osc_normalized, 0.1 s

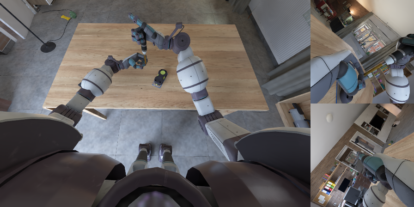R 557 148 1152, -57 82 4, 82 57 0, 0, tips 85 117 98, 31 51 85, 7 50 81. L 615 93 934, -47 -88 2, -88 47 -4, 0, tips 24 -50 133, 28 -65 136, 9 -55 82. Base. Camera 110 3 1503, 36 2 -93, 6 -100 0

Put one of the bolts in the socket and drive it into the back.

[0.000, 0.000, 0.000, 0.000, 0.000, 0.000, 1.00, 0.000, 0.000, 0.000, 0.000, 0.000, 0.000, 0.000, 0.000, 0.000, -0.005, 0.001, 0.001, 0.036, 0.057, 0.006, 0.99, 0.000, 0.000, 0.000, 0.000, 0.000, 0.000, 0.000, 0.000, 0.000, 0.000, 0.000, 0.000]
